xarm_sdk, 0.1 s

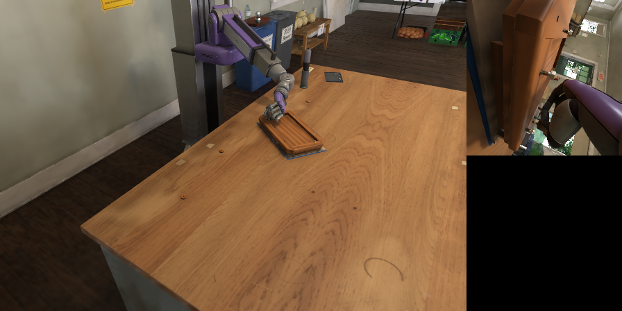R 562 -431 52, -45 -79 -40, 87 -50 0, 0, tips 18 43 103, 20 54 102, 7 34 80, -8 29 71, -17 31 64. Base. Camera 1133 -1475 698, -47 67 -58, 82 57 -2
arm.set_servo_cartesian([562.2, -430.7, 52.4, 179.3, 66.2, 59.5])
arm.set_gripper_position(0)
arm.move_thumb(17.7, 42.7, 102.9)
arm.move_index(19.7, 53.8, 102.2)
arm.move_middle(6.9, 33.6, 79.5)
arm.move_ring(-8.1, 29.5, 71.4)
arm.move_little(-17.0, 30.7, 63.8)
base.move(0.0, 0.0, 0.0)

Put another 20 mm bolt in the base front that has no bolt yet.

arm.set_servo_cartesian([562.7, -430.6, 50.7, 179.4, 66.2, 59.6])
arm.move_thumb(18.0, 43.7, 102.5)
arm.move_index(19.7, 52.8, 101.6)
arm.move_middle(6.8, 33.8, 79.4)
arm.move_ring(-8.3, 29.4, 70.5)
arm.move_little(-16.8, 31.1, 63.7)
